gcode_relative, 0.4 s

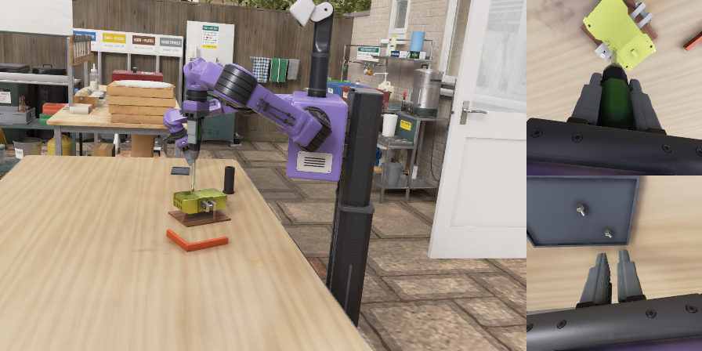R 555 -463 797, -38 -15 -91, 37 -93 0, 14. L 428 112 1017, 0 0 -100, 26 97 0, 32. Base. Camera 132 1656 1320, 4 -97 -25, -100 -6 7

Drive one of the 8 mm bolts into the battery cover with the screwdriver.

T1 G91 G1 X15.6 Y7.5 Z-3.0 A4.2 B-11.2 C-1.8 S13.5
T2 G91 G1 X0.0 Y0.0 Z0.0 A0.0 B0.0 C0.0 S26.1
